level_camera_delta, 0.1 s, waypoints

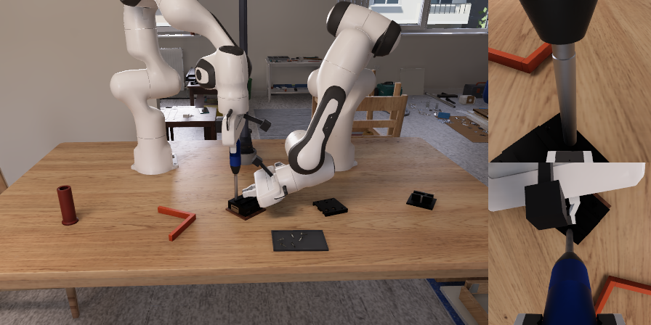R -30 413 1130, 2 100 3, -14 3 -99, 35. L 5 575 1137, -95 32 -3, -3 1 100, 0. Camera 631, 0 38 92, 100 0 0

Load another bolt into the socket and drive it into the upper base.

R499506501500500500465 L501503500500500499500
